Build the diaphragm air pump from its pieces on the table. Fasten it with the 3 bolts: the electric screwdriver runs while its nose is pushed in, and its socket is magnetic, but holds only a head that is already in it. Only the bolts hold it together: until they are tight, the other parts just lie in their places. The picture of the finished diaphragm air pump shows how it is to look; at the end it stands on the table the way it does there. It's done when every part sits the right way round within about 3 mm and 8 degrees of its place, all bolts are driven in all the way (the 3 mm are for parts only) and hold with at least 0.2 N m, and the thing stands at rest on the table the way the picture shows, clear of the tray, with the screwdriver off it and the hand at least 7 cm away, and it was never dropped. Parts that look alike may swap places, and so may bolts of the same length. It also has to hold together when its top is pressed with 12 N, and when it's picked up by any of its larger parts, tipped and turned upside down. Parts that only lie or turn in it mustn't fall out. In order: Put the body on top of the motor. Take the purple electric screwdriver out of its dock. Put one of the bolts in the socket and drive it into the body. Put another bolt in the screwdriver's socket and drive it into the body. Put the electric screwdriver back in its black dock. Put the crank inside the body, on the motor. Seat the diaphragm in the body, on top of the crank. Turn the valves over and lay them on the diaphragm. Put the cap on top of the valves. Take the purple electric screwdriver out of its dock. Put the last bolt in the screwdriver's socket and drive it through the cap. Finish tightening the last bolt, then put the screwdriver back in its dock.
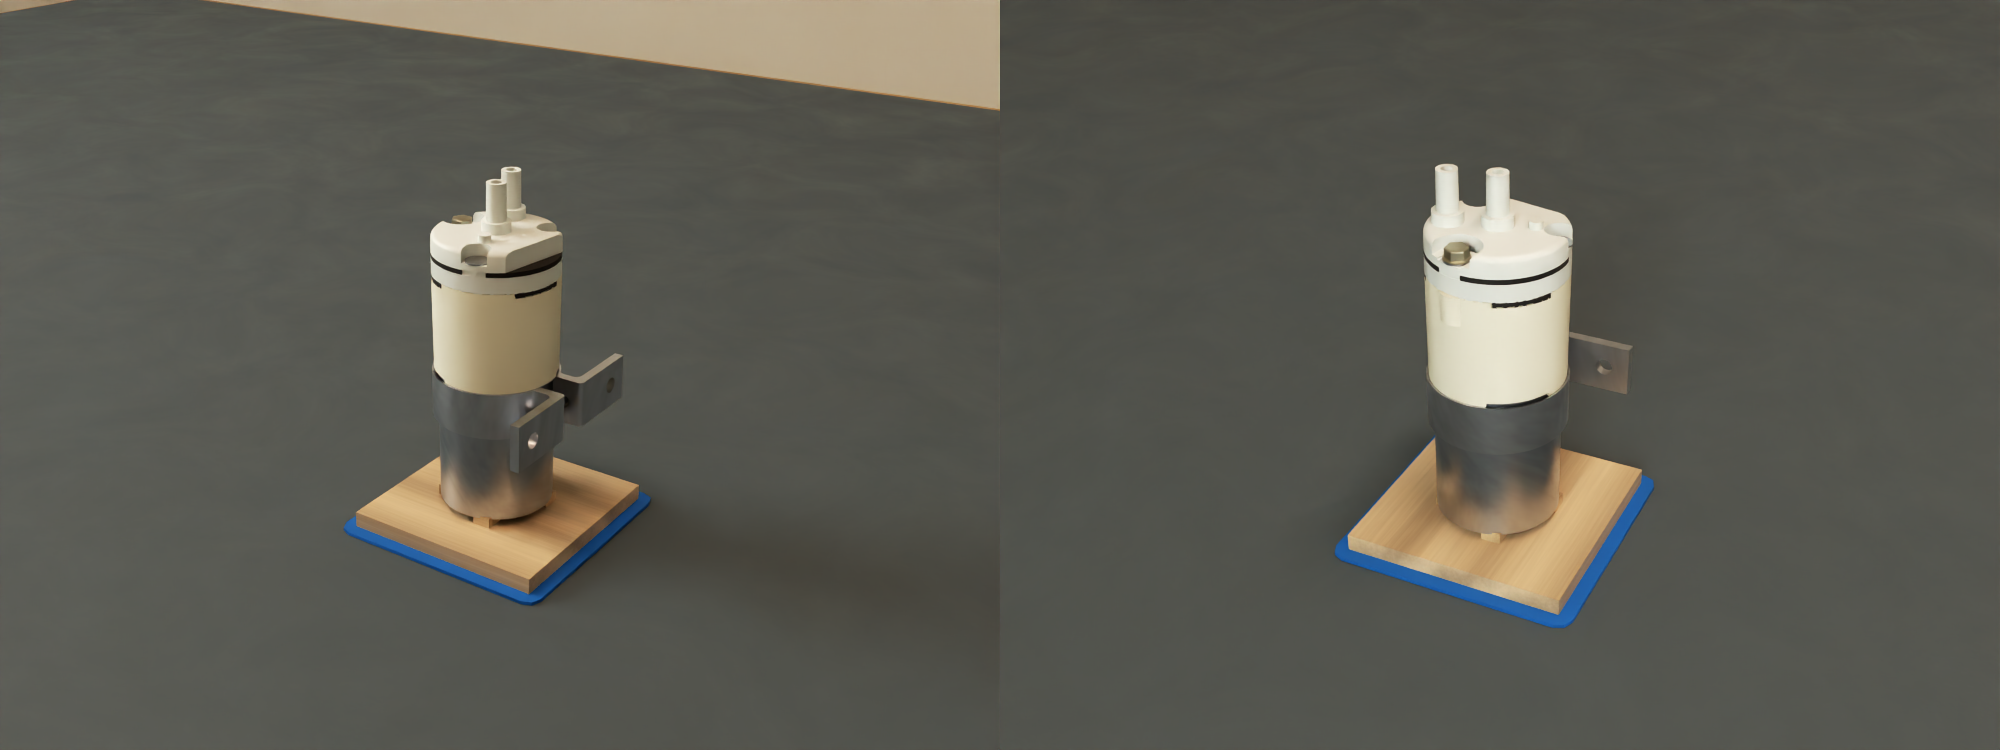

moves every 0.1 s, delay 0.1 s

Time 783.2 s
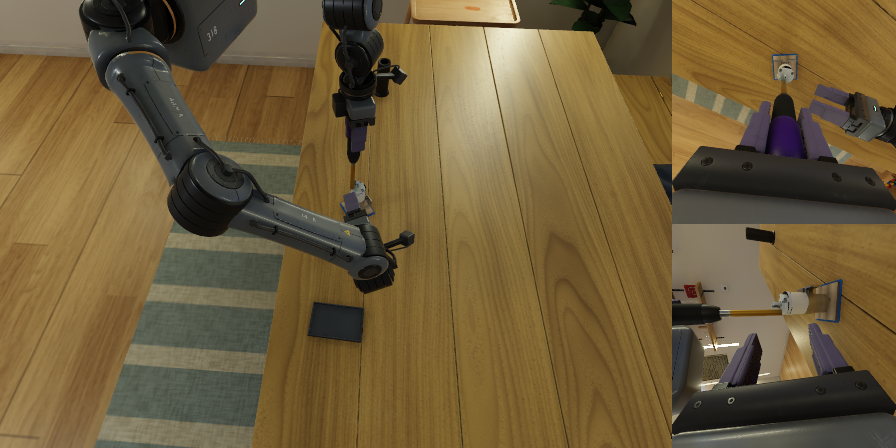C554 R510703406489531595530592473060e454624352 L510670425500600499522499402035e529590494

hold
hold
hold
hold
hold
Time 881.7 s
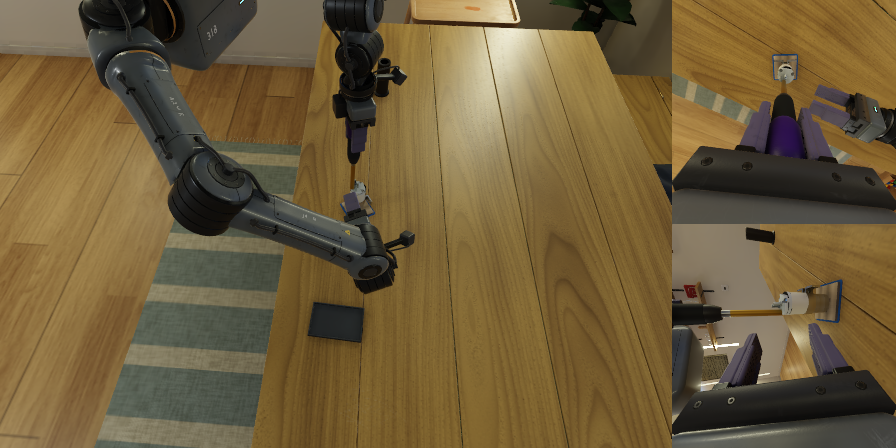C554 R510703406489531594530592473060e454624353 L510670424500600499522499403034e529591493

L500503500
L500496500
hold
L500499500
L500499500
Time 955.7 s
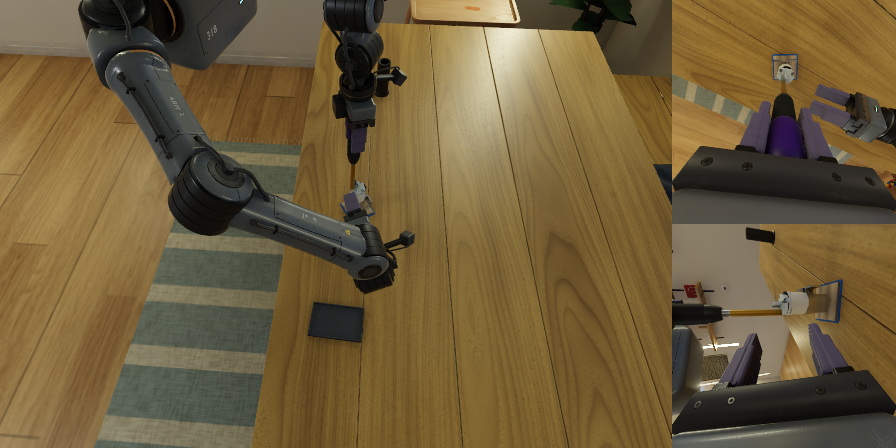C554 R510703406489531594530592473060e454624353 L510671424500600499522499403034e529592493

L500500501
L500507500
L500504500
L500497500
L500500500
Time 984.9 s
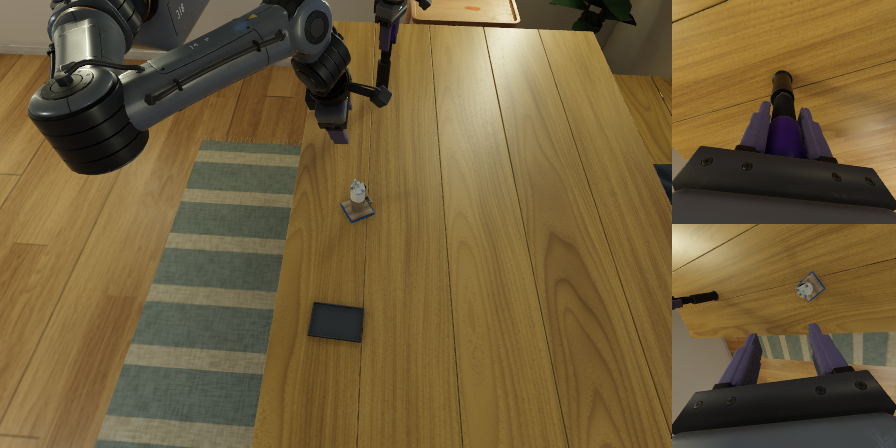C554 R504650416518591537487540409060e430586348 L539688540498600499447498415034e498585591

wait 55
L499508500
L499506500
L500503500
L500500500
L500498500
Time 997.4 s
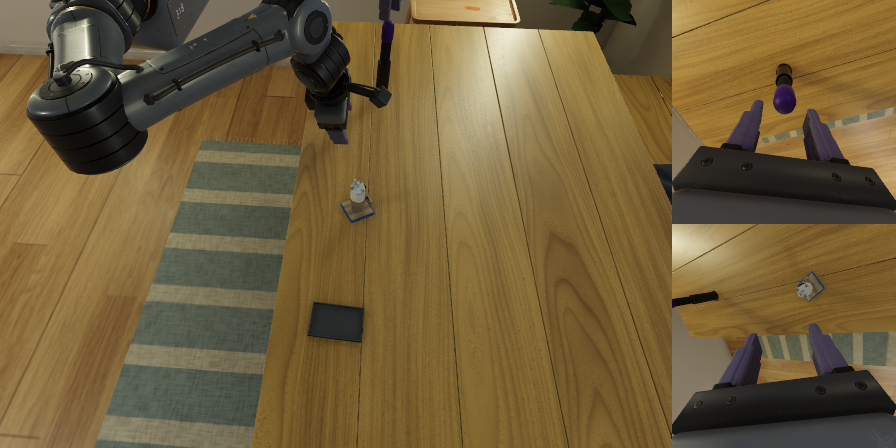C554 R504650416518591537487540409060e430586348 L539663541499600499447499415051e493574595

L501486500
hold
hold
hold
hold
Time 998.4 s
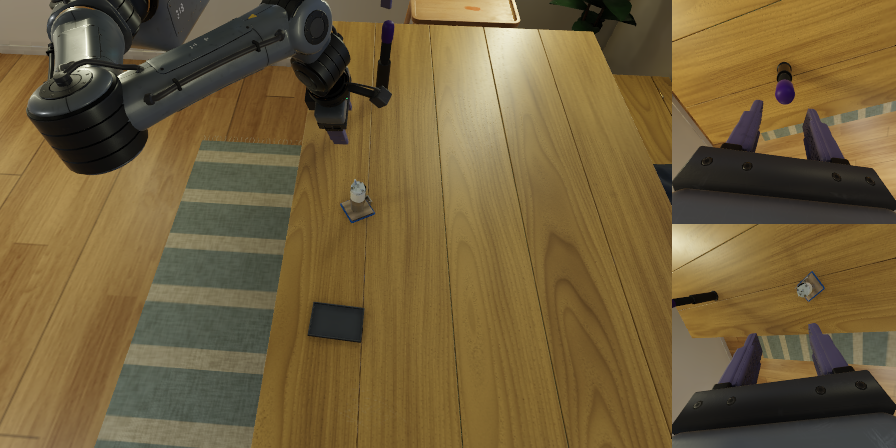C554 R504650416517591537487540409060e430586348 L539657541499600499447499415051e491569594

done
